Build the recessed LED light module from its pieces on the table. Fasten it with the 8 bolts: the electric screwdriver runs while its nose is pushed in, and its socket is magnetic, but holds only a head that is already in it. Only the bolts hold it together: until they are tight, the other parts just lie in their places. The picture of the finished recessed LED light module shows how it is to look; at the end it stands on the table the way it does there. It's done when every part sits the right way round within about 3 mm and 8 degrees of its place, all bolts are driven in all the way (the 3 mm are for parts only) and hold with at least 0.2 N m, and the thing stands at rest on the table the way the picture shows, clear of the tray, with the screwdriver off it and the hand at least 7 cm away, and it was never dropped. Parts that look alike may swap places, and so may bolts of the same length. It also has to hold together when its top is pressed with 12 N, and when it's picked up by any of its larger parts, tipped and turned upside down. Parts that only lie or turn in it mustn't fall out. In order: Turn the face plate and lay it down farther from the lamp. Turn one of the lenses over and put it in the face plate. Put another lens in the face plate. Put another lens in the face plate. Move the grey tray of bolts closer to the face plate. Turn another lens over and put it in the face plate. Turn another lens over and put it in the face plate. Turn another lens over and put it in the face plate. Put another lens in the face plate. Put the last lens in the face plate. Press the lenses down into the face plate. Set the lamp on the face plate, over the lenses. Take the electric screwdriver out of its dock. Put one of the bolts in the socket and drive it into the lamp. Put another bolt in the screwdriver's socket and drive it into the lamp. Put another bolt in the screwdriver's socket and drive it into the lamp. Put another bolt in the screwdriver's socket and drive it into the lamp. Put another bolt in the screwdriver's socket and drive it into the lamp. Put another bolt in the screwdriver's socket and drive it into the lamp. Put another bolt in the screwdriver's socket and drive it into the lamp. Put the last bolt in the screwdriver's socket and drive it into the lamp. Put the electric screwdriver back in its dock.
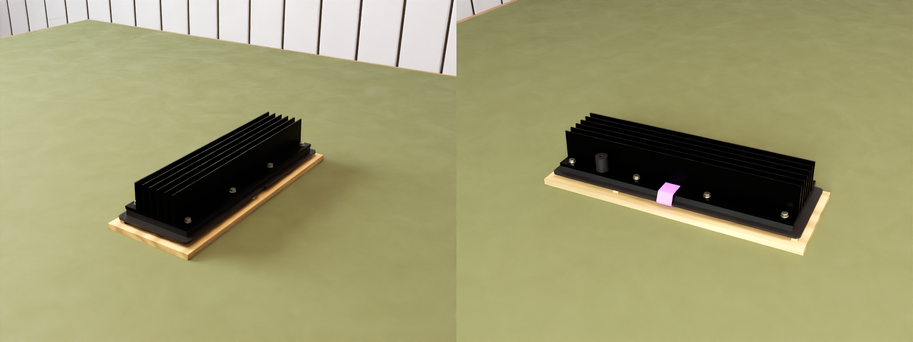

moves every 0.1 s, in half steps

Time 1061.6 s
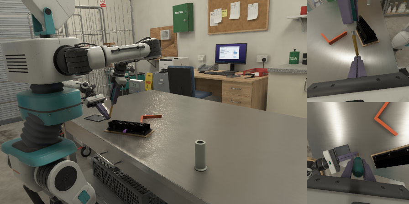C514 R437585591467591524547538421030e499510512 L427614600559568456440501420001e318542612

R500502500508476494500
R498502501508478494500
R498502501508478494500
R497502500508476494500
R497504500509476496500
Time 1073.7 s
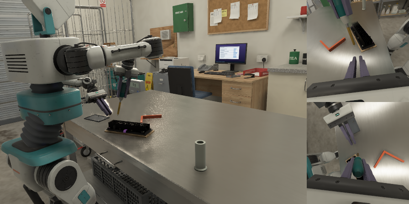C514 R453576583473596508589521540030e501508509 L430605595555567451433501426012e321540613

R564488455496464485500 L554460438499520498500
R564496452498464487500 L563474431497522500500
R566498451498466487500 L565486430497520500500
R565496450498466487500 L565492427499520498500
R563494448499466486500e516486458 L570494426499518498500e591504492
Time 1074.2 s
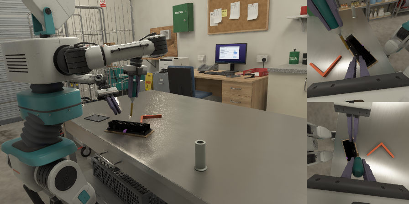C514 R471575569485599500573511568030e505506499 L448599576545565439419500441012e341542614

R563496448502466486500 L572500426499518498500
R565494450502468486500 L572504429499518498500
R562498446500470487500 L567504433500518500500
R556498451502472489500 L559504441502518499500
R545498459501476492500 L547506453500514497500
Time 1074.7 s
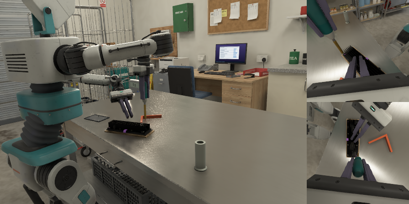C514 R488575555497600500551502586030e510505484 L466600557534565432410500456012e367544607

R532498469501482494500 L534506465499510498500
R520498480501490494500 L522504479500506500500
R510498490500494497500 L513502488500504500500
L505502496
R500498500
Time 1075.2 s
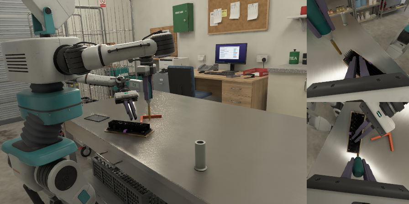C514 R492575551500600500544500590030e511505478 L470601553530564429408500461012e376545602

hold
L500500500
hold
hold
hold
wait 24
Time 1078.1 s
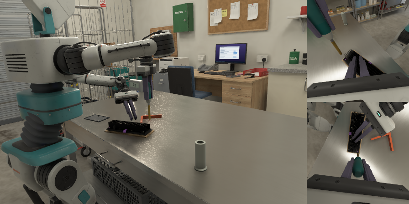C514 R492575551500600500544500590030e511505478 L470601553530564430408500460012e376545602

hold
hold
hold
hold
hold
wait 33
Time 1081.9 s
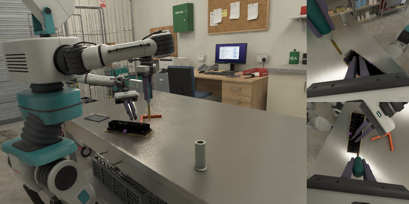C514 R492575551500600500544500590030e511505478 L470601553530564430408500460012e376545602

hold
hold
hold
hold
hold
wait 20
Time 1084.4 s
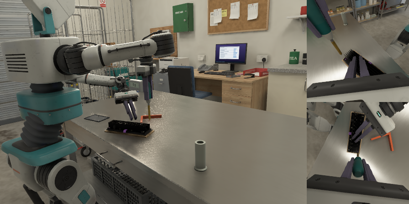C514 R492575551500600500544500590030e511505478 L470601553530564430408500460012e376545602

hold
hold
hold
hold
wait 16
R497506500 L500502500
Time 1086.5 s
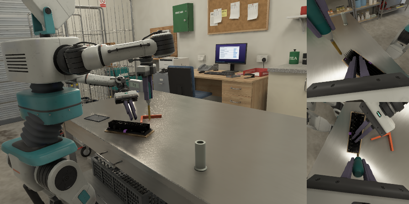C514 R492575551500600500544500590030e511505478 L470601553530564430408500460012e376545602

R494516499 L498508501
R493526500 L497514500
R492532503e499506506 L499520498
R494532502 L499518498
R496524498 L499512498
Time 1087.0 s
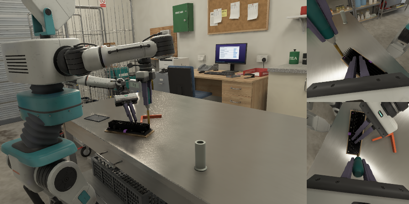C514 R491582552500600500544500590030e511508479 L470605553530564430408500461012e376547601

R498516497 L500506500
R500510497
R499504498 L498506501
hold
hold
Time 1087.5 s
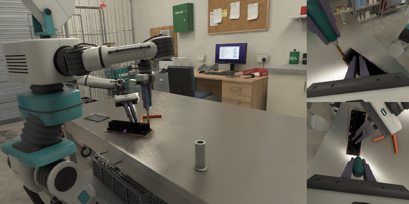C514 R490585551500600500544500590030e511509479 L470605553531564429408500461012e376548601

R500500497
R502500499
R503498500
R501498502
R498500504
